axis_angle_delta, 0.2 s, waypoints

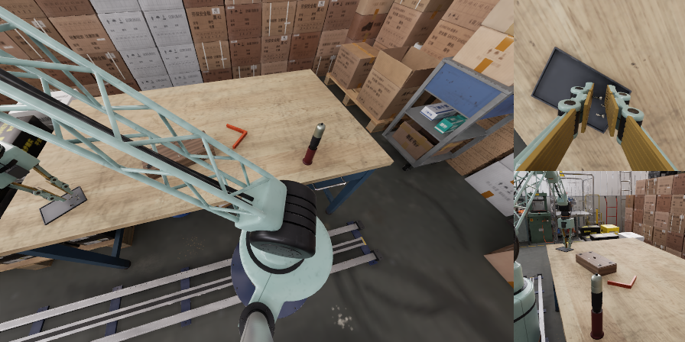R 869 277 40, 2 0 -100, 17 -99 0, 21. Base. Camera 17 148 668, 29 -49 -82, -86 -51 0

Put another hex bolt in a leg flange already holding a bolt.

position: -0.1 0.1 -0.7; rotation: 0.02 -0.15 0.99 0.6; gripper: 2.1
base: 0.0 0.0 0.0
